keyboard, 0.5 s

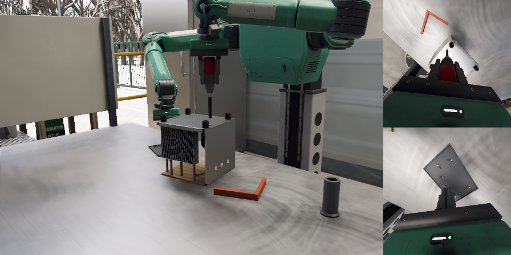R -111 383 1416, 2 99 -12, -100 3 9, 2. L 52 109 1047, 0 100 0, -100 0 8, 34. Camera 438, -1 24 97, 100 3 0

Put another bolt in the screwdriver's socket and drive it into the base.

R> d12 r41 s27 k18 q7 l3 x2 L> a12 r22 w28 x10
